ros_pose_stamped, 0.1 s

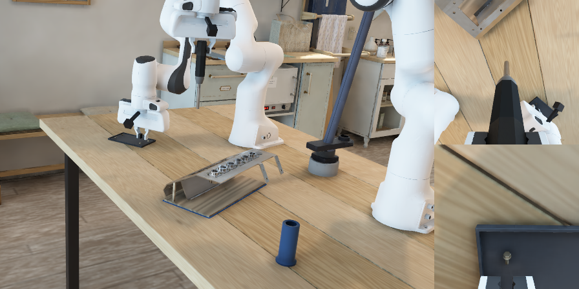R 455 -471 32, 0 0 -100, 53 -85 0, 9. L 412 -180 392, 0 0 -100, 96 -28 0, 28. Camera 1229 1119 595, -54 -78 -31, -83 55 8
right_pose: {position: {x: 0.4554, y: -0.4711, z: 0.0321}, orientation: {x: -0.960, y: -0.278, z: -0.001, w: 0.001}}
right_gripper: {position: 0.0094}
left_pose: {position: {x: 0.4121, y: -0.1796, z: 0.3921}, orientation: {x: -0.799, y: -0.602, z: 0.000, w: 0.003}}
left_gripper: {position: 0.0279}

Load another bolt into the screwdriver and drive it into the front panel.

right_pose: {position: {x: 0.4554, y: -0.4711, z: 0.0311}, orientation: {x: -0.961, y: -0.278, z: 0.000, w: 0.001}}
right_gripper: {position: 0.0097}
left_pose: {position: {x: 0.4121, y: -0.1794, z: 0.3930}, orientation: {x: -0.799, y: -0.602, z: 0.000, w: 0.003}}
left_gripper: {position: 0.0000}
